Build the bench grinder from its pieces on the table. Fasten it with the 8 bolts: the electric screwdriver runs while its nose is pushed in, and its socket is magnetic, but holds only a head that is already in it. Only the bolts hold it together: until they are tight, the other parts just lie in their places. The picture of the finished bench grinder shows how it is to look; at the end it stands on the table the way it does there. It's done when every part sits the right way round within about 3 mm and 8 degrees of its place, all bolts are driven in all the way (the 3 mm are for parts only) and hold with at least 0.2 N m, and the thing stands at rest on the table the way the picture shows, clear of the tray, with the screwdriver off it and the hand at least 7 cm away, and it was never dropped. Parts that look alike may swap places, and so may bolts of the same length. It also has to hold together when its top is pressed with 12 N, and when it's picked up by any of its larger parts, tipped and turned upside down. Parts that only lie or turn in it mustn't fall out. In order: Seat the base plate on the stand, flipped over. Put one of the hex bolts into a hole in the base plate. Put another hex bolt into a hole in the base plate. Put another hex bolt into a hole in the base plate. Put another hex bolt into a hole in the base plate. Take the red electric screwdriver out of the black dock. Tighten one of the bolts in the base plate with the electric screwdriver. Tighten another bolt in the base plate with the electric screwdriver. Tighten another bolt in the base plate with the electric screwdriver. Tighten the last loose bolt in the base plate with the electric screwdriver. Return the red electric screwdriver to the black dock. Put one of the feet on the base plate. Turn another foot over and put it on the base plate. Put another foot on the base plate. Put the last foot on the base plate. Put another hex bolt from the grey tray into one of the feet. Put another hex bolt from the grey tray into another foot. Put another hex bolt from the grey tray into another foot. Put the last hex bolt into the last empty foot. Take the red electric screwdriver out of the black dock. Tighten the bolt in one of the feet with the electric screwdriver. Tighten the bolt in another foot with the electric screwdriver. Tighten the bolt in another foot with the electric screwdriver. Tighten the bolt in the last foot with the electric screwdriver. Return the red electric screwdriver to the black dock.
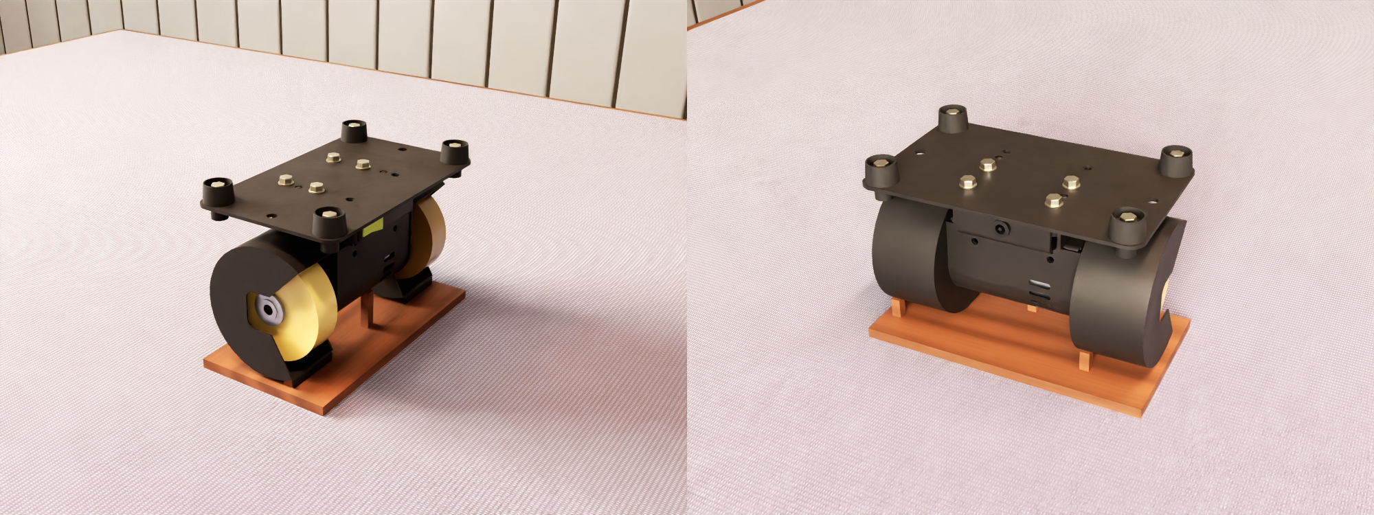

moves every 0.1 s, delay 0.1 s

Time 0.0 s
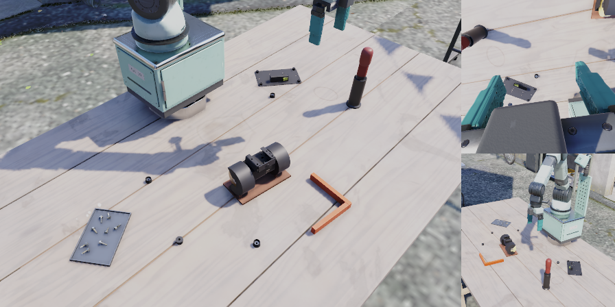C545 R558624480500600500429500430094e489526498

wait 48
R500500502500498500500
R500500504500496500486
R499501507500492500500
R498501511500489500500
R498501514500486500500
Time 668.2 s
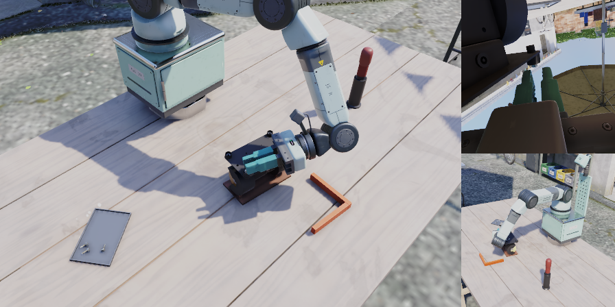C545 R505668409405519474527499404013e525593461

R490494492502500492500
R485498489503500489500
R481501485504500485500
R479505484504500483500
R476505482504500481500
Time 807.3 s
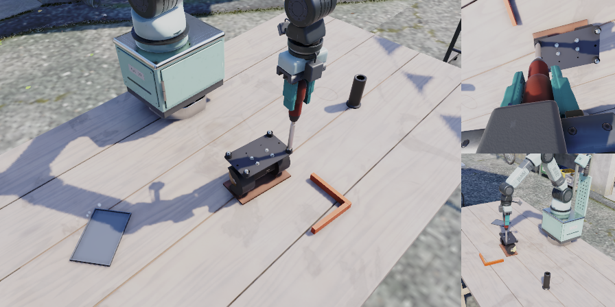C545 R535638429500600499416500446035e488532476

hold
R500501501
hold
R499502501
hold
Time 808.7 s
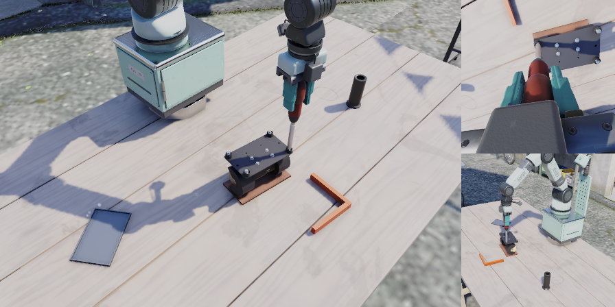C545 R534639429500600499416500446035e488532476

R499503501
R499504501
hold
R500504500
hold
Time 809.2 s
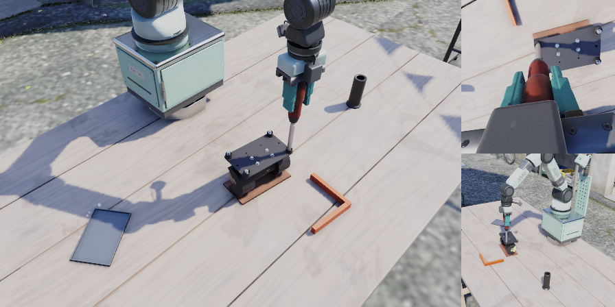C545 R534640429500600499416500446035e488532475

R500503500
R500504500
hold
R500504501
hold
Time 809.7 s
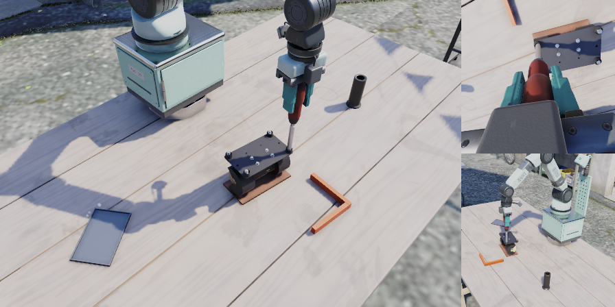C545 R534640429500600500416500446035e489532475

hold
R499504500
hold
R500504500
R500504501
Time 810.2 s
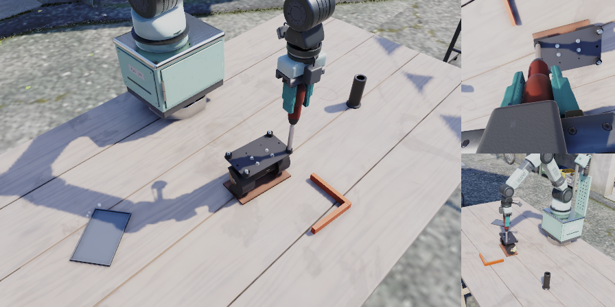C545 R534641429500600499416500446035e489532475

hold
R500504500
R500505500
hold
R499504501500500500500
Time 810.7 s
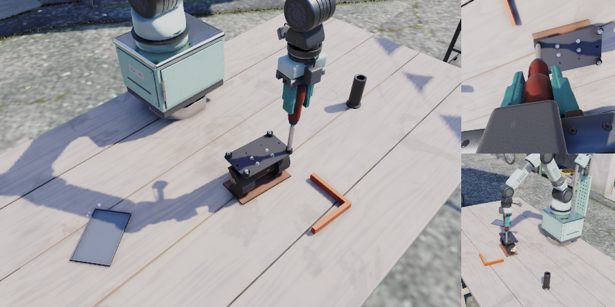C545 R534641429500600500416500446035e489532475

hold
hold
R500504500
R500505500
hold
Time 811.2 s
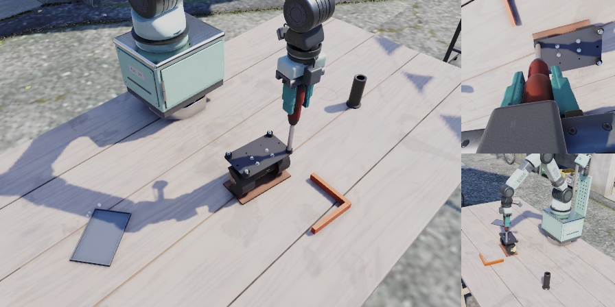C545 R534641429500600500416500446035e489533475

hold
hold
hold
R499505501
hold
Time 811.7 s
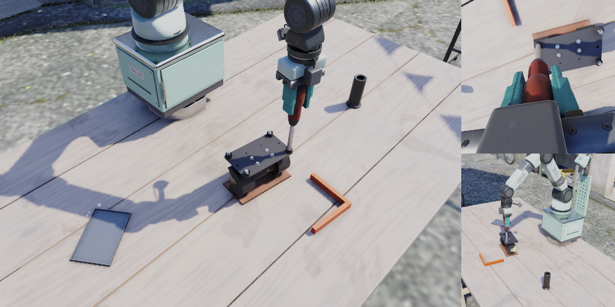C545 R534642429500600500416500446035e489533475

hold
hold
hold
hold
R500504500
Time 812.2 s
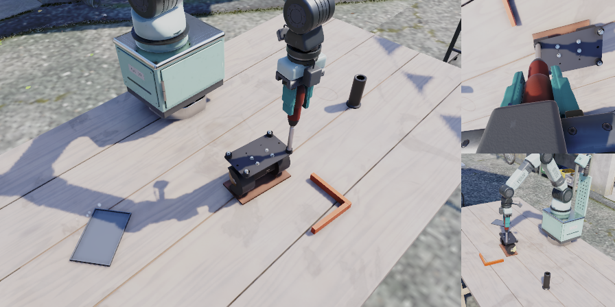C545 R534642429500600499416500445034e489533475

R500505500
hold
hold
hold
hold
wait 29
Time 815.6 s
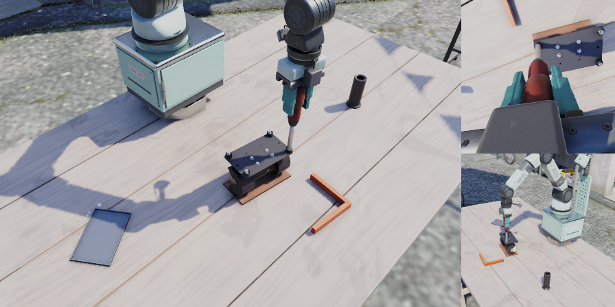C545 R534642429500600500416500446034e489533474

hold
hold
hold
hold
hold
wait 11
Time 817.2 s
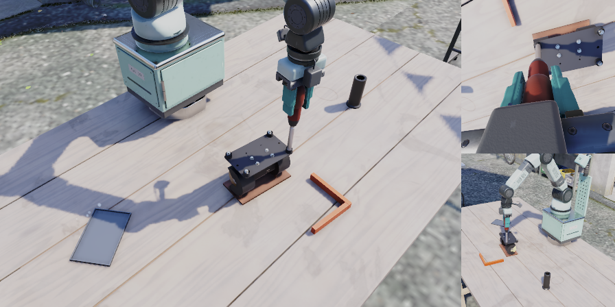C545 R534642429500600500416500446034e489533474

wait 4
R500500501
R499496500
R498490499
R496484497
R490483491
R483490485
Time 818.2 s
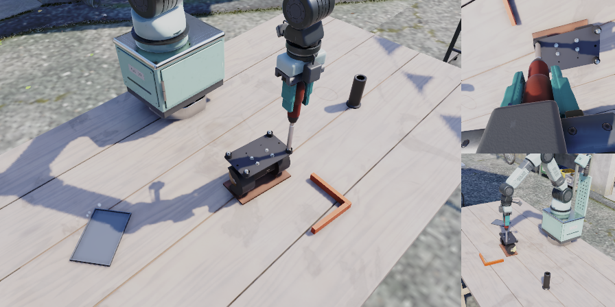C545 R533637428500600500416500446034e486531476

R477496479
R473498476
R472498475
R472499475
R473499475
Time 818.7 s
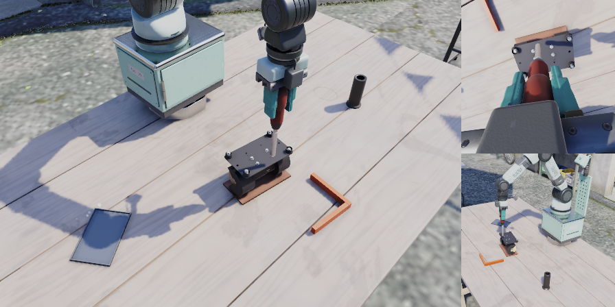C545 R520635416500600500416500446034e481531470

R472499475
R478499480
R486499488
R493499495
R497499498
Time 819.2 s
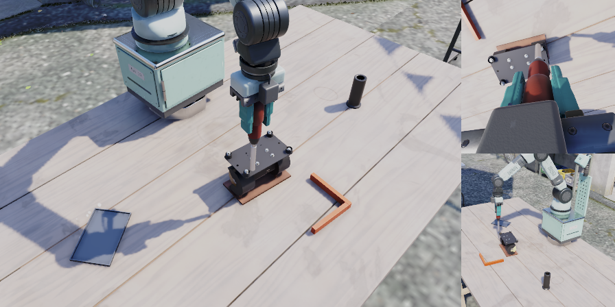C545 R509635406500600500416500446034e478531466

hold
hold
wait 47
R499500502
R498500504
R498501504
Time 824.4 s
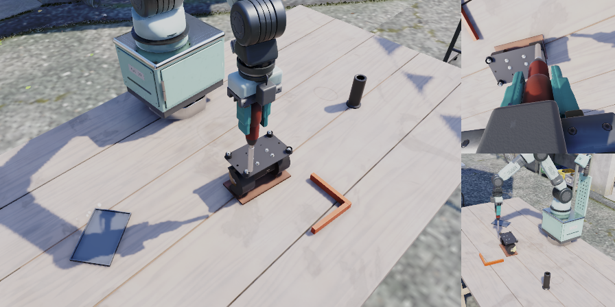C545 R509636406500600500416500446034e477531467

R498501504
R498501504
R498501504
R497501504
R498501504
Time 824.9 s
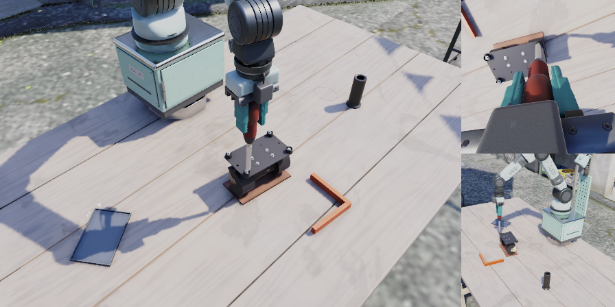C545 R508636408500600499416500446034e477530468

R499502503
R500502501
hold
hold
hold
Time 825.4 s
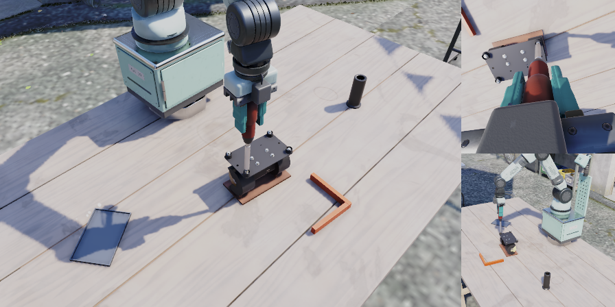C545 R507637409500600500416500446034e477530468

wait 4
R499500500
R499501500
hold
R500501500
R500501500
R500502500
hold
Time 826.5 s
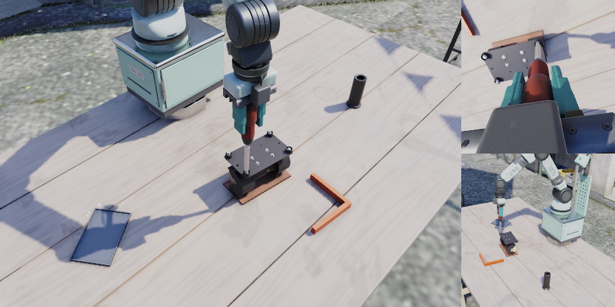C545 R507638409500600499416500446034e477531467

R500501500
R500501500
R501502500
hold
hold
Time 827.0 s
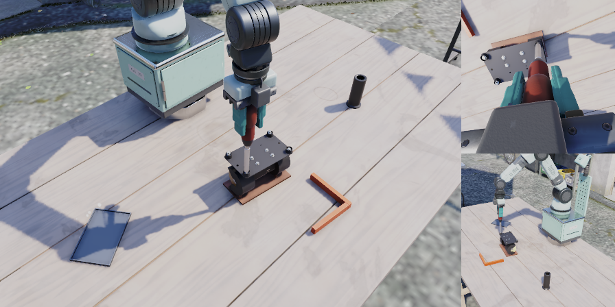C545 R507639409500600500416500446034e477531467

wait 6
R501501500
R501503500
R501504500
hold
R500503500
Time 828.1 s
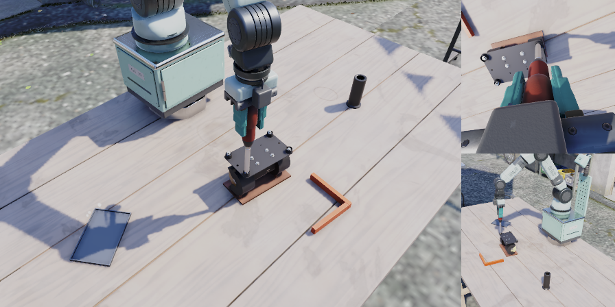C545 R507640409499600500416499446034e478531466

hold
R500503500
R500504500
hold
hold
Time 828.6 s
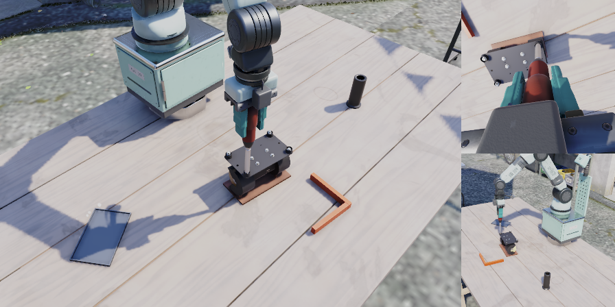C545 R507640409500600500416499446034e478532466

hold
R500504500
hold
hold
R500504501
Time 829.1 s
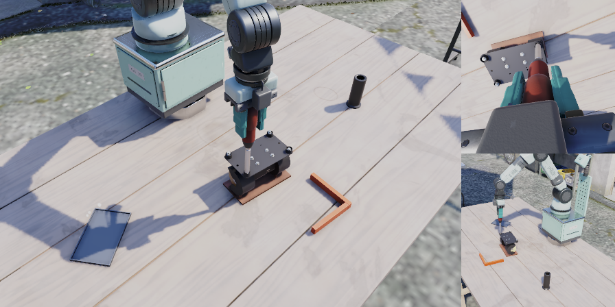C545 R507641409500600500416500446034e478532466

hold
hold
hold
R500504500
hold
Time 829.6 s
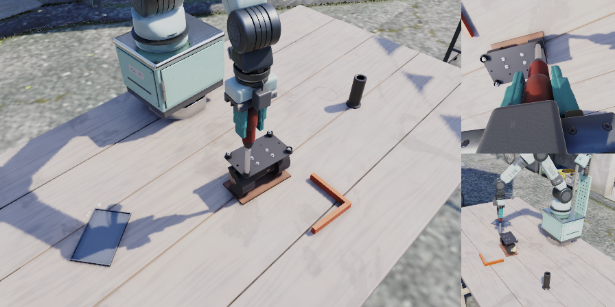C545 R508641409500600500416499446034e478532466

R500504500
hold
hold
R500504501
hold
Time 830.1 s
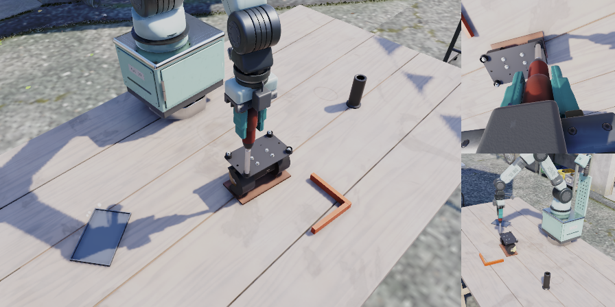C545 R508641409500600500416499446034e478532466

hold
R500504500
hold
hold
hold
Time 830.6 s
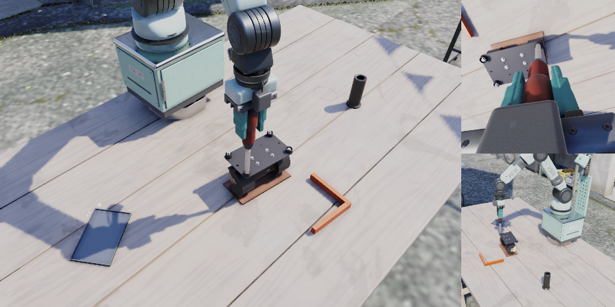C545 R508642409500600500416499446034e478532466

R500504501
hold
R500504500
R500504500
hold
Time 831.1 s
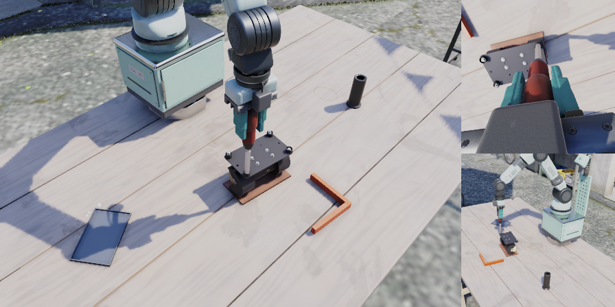C545 R508642409500600500416500446034e478532465

R500504501
hold
R500504500
hold
hold
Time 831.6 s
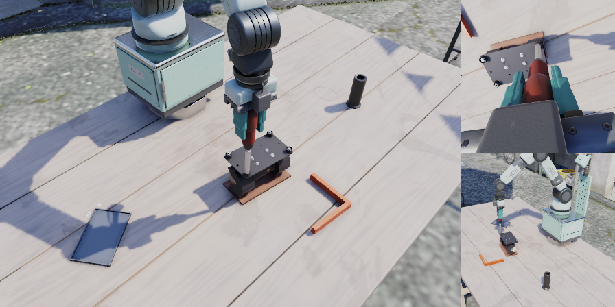C545 R507642409500600500416500446034e478532465

R500505501
hold
hold
R500504500
hold
hold
Re497501496
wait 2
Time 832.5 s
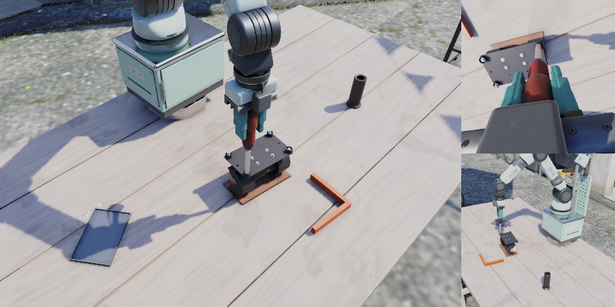C545 R507642409500600500416500446034e477532465

hold
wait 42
R500501501
R500498501
R500492501
R499486502
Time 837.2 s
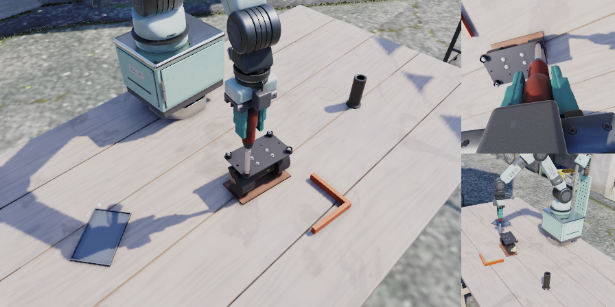C545 R507641409500600499416499446034e477531466

R495484507501500499500
R489488514
R484493521
R484496523
R486498520
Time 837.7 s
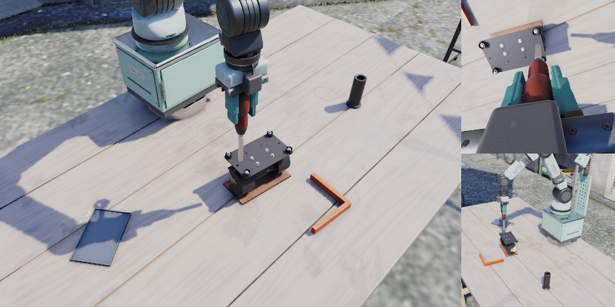C545 R502636417501600500416501446034e471526473

R490499515
R494499509
hold
hold
hold
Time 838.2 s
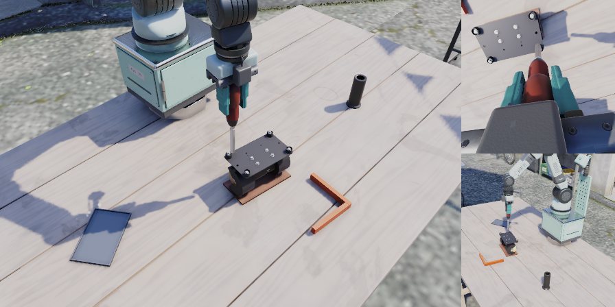C545 R499635421501600500416501446034e469524476

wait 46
R499500501
R497500502
R497500503
R497500504
R497501504
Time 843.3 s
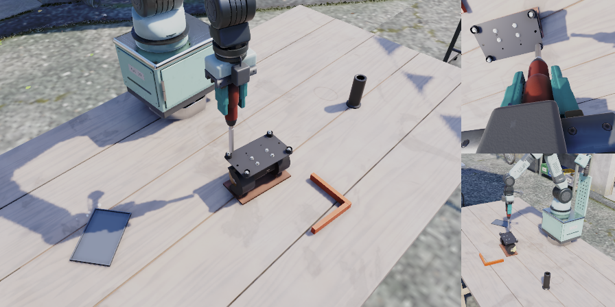C545 R498636422501600500416501446034e468524477

R497501503
R497501503
R498501503
R498501502
R499502502
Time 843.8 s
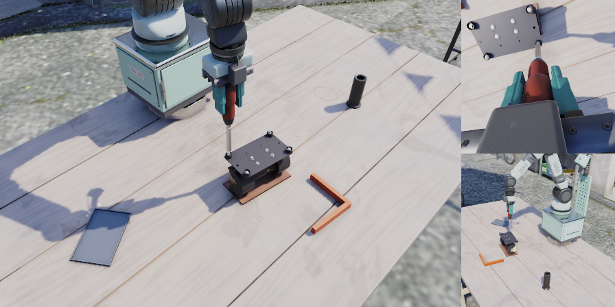C545 R496637424501600500416501446034e468523477

hold
hold
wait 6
R500500499
R500501499
R500502500
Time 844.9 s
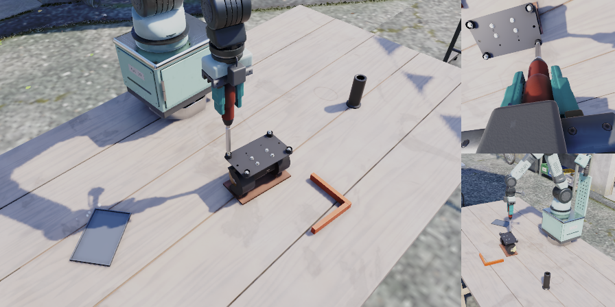C545 R496638424501600500416501446034e468523477

hold
R500501500
R500501500
R500502500
hold
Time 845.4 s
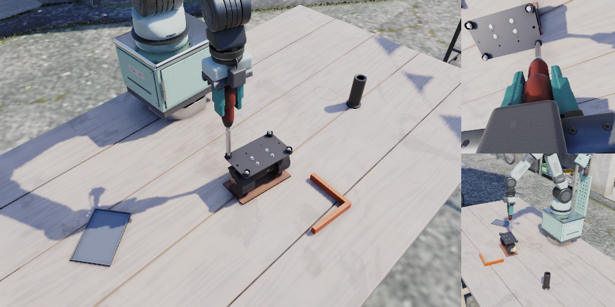C545 R496639424501600500416501446034e468524476

R500501500
R500501500
hold
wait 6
R500502500
R501503500
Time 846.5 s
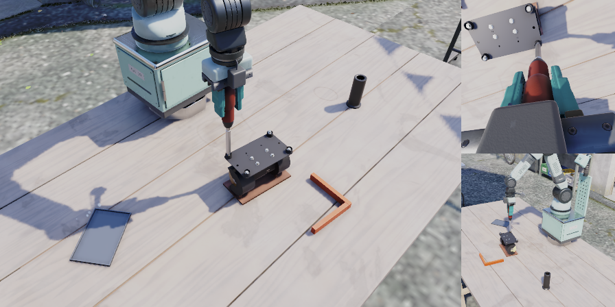C545 R496639424501600500416501446034e469524476

hold
R500503500
R500503500
R500503500
hold
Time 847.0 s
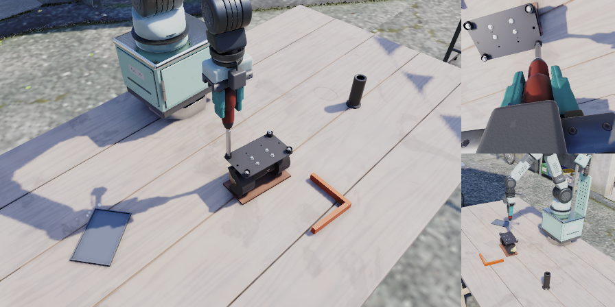C545 R496640424500600500416500446034e469524476

R500503500
R500503500
hold
R500503500
hold
